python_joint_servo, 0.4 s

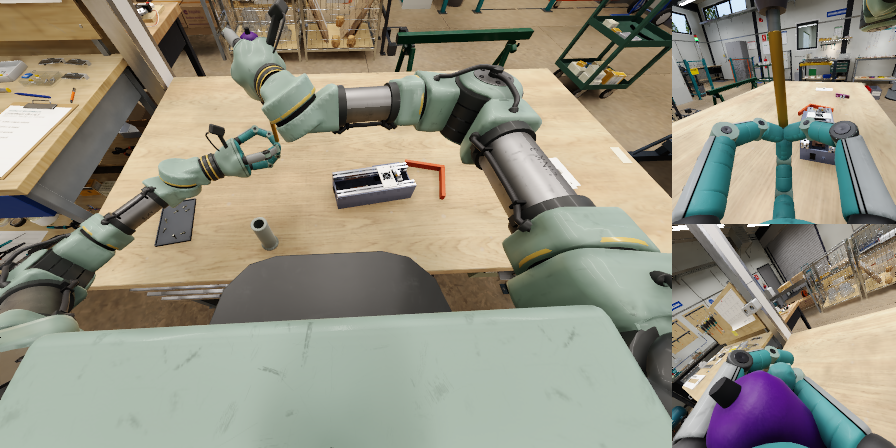R joints 86 8 -88 106 22 -80 -97, 609 161 370, 87 50 -2, 21 -40 -89, 12, tips 0 3 135, -13 -8 57, 19 -13 86. L joints 38 50 -51 100 -37 33 -164, 544 117 192, 40 -92 2, -82 -35 44, 0, tips 0 8 132, 6 -5 132, -7 -4 132. Torso joints 324. Base. Camera 92 -1 581, 49 -3 -87, -5 -100 0
right.servo_j([1.508, 0.139, -1.534, 1.842, 0.380, -1.397, -1.691])
right.gripper.move(0.012)
right.move_thumb(0.000, 0.003, 0.135)
right.move_index(-0.013, -0.008, 0.057)
right.move_middle(0.019, -0.013, 0.086)
left.servo_j([0.665, 0.877, -0.883, 1.739, -0.649, 0.573, -2.855])
left.gripper.move(0.000)
left.move_thumb(0.000, 0.008, 0.132)
left.move_index(0.006, -0.005, 0.132)
left.move_middle(-0.007, -0.004, 0.132)
torso.move(0.324)
base.move(0.000, 0.000, 0.000)

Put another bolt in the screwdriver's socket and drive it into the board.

right.servo_j([1.498, 0.141, -1.542, 1.839, 0.354, -1.390, -1.688])
right.gripper.move(0.000)
right.move_thumb(0.000, 0.006, 0.134)
right.move_index(0.015, 0.012, 0.020)
right.move_middle(-0.021, 0.000, 0.022)
left.servo_j([0.668, 0.879, -0.884, 1.743, -0.649, 0.571, -2.851])
left.move_thumb(0.000, 0.003, 0.129)
left.move_index(0.000, 0.001, 0.127)
left.move_middle(-0.001, 0.000, 0.128)
